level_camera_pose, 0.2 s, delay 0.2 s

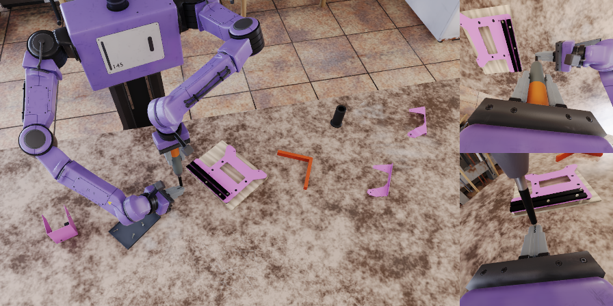R -177 1141 639, 61 50 61, 70 0 -71, 2. L -169 952 649, 0 100 -1, -88 -1 -47, 30. Base. Camera 1932, 0 82 57, 100 0 0
R456785410561550561570500429002 L458738412500600499412499453030 B500500500

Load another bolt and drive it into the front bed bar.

R456785410561550561570500429000 L458740413500600499412499453020
